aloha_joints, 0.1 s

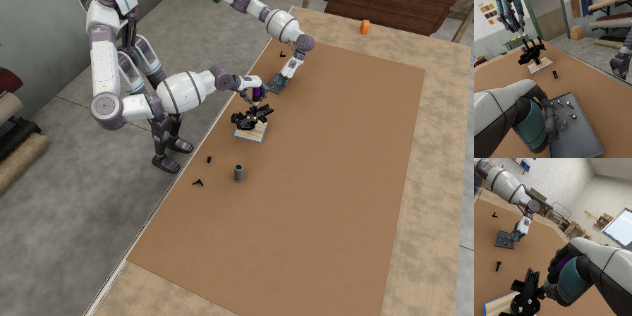R joints 70 55 -61 112 63 -44 5, 697 -132 976, 18 15 -97, 65 72 23, 25, tips 22 38 152, 33 83 153, 9 83 153. L joints 68 36 -56 64 96 -82 -74, 717 239 776, -18 3 -98, 5 100 2, 0, tips 25 -50 132, 29 -67 135, 9 -56 79. Torso joints 509. Base. Camera 1089 -1178 2033, -25 54 -80, 91 42 0
[1.191, 0.632, -0.983, 1.120, 1.679, -1.427, -1.297, 0.00, 0.025, -0.050, 0.132, 0.029, -0.067, 0.135, 0.009, -0.056, 0.079, 1.224, 0.957, -1.058, 1.961, 1.099, -0.775, 0.091, 0.21, 0.022, 0.038, 0.152, 0.033, 0.083, 0.153, 0.009, 0.083, 0.153, 0.509, 0.000, 0.000, 0.000]

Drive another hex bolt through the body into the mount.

[1.189, 0.637, -0.974, 1.122, 1.690, -1.427, -1.269, 0.00, 0.027, -0.057, 0.129, 0.030, -0.060, 0.130, 0.009, -0.055, 0.079, 1.231, 0.953, -1.055, 1.965, 1.099, -0.785, 0.098, 0.08, 0.023, 0.061, 0.144, 0.031, 0.072, 0.151, 0.009, 0.072, 0.149, 0.510, 0.000, 0.000, 0.000]
